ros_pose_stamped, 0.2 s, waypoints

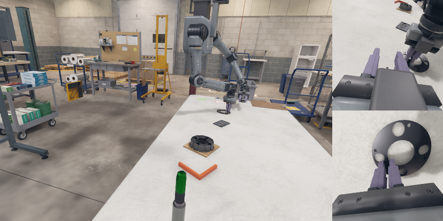R 309 42 20, 1 0 -100, -98 22 0, 11. L 409 129 106, 1 -96 -28, -100 -1 0, 37. Base. Camera 443 -1577 549, -39 85 -34, 90 43 4
right_pose: {position: {x: 0.3090, y: 0.0422, z: 0.0202}, orientation: {x: -0.625, y: 0.781, z: 0.000, w: 0.003}}
right_gripper: {position: 0.0109}
left_pose: {position: {x: 0.4089, y: 0.1289, z: 0.1064}, orientation: {x: 0.566, y: -0.564, z: 0.428, w: 0.422}}
left_gripper: {position: 0.0366}
base: {forward: 0.0000, left: 0.0000, turn_left: 0.000}

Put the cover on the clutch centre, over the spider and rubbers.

right_gripper: {position: 0.0005}
left_pose: {position: {x: 0.4089, y: 0.1289, z: 0.1064}, orientation: {x: 0.567, y: -0.564, z: 0.427, w: 0.422}}
